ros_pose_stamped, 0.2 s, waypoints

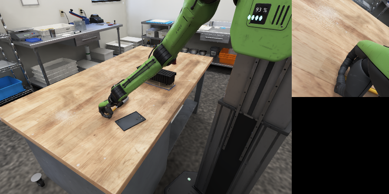R 294 -577 0, 5 0 -100, 29 -96 1, 0, tips 17 39 106, 19 52 108, 7 45 64, -10 42 57. Base. Camera 571 133 606, -53 -66 -54, -78 63 0
pose: {position: {x: 0.2935, y: -0.5774, z: -0.0001}, orientation: {x: 0.989, y: 0.147, z: 0.023, w: 0.001}}
gripper: {position: 0.0000}
thumb: {thumb_x: 0.0174, thumb_y: 0.0387, thumb_z: 0.1057}
index: {index_x: 0.0194, index_y: 0.0516, index_z: 0.1078}
middle: {middle_x: 0.0067, middle_y: 0.0450, middle_z: 0.0642}
ring: {ring_x: -0.0098, ring_y: 0.0422, ring_z: 0.0573}
base: {forward: 0.0000, left: 0.0000, turn_left: 0.000}

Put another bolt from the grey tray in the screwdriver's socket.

pose: {position: {x: 0.2938, y: -0.5802, z: -0.0001}, orientation: {x: 0.989, y: 0.146, z: 0.020, w: 0.003}}
thumb: {thumb_x: 0.0169, thumb_y: 0.0418, thumb_z: 0.1039}
index: {index_x: 0.0198, index_y: 0.0487, index_z: 0.1059}
middle: {middle_x: 0.0067, middle_y: 0.0450, middle_z: 0.0641}
ring: {ring_x: -0.0098, ring_y: 0.0409, ring_z: 0.0585}
base: {forward: 0.0000, left: 0.0000, turn_left: 0.001}
